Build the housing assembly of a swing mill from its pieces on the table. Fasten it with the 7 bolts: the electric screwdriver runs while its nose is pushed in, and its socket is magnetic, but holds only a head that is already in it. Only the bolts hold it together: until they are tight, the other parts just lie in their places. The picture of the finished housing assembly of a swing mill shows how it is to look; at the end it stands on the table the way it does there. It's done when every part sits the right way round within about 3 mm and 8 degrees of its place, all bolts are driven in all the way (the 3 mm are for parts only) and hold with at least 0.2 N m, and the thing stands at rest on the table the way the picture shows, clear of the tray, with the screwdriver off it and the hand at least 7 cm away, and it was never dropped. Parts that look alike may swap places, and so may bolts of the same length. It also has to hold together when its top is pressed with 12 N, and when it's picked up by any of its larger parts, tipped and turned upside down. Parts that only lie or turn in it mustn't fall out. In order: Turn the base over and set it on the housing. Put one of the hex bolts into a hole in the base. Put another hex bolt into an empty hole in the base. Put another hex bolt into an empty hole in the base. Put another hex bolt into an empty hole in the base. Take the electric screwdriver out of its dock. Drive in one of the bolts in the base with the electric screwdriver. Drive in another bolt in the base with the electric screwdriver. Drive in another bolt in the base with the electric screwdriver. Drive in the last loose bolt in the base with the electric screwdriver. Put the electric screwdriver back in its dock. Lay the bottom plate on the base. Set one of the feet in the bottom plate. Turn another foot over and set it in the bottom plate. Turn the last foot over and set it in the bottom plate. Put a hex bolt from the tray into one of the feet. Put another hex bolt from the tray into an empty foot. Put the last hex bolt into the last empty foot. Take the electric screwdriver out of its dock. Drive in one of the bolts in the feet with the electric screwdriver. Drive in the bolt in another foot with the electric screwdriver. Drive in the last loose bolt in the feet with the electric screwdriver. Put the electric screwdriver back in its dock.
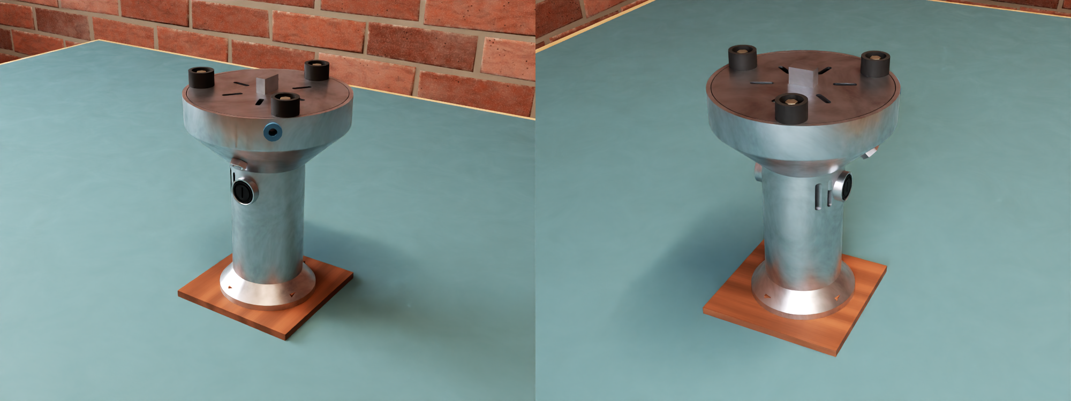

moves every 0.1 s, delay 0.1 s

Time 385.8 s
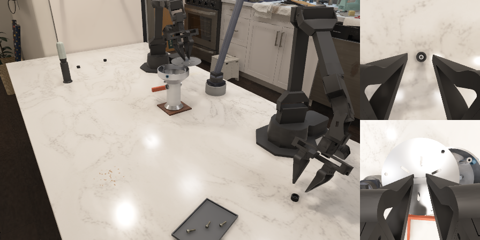C530 R511585529523591467416502447017 L578629393456587479448495585037

R467494486500502492500
R473498488500501493500
R481503492500501494500
R490504495500501496500
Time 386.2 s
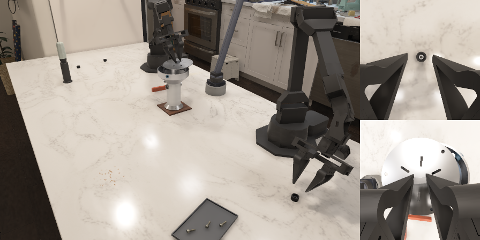C530 R501587526529590469415510448017 L578629393456587479448495585037

R496503498
R498503499
R498501499
R497498498
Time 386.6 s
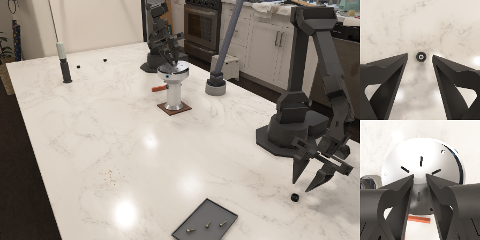C530 R500590525531590470415512449017 L578629393456587479448495585037

R496496498
R496494497498500499500
R496491497
R496490496
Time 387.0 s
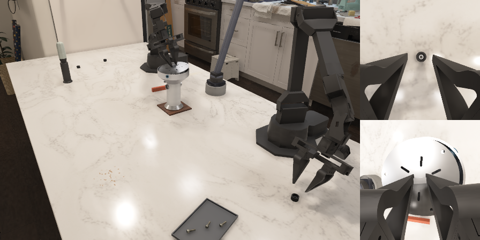C530 R499591525531590470415512448017 L578629393456587479448495585037

hold
R497492497498500500500
R498496498498500501500
R498491500496500503500
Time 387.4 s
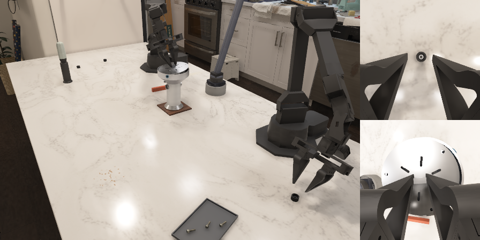C530 R499591525532590470415513448017 L578629393456587479448495585037

R498482502494500504500
R499479503493501505500
R499479503493501505500
R498479503493501505500
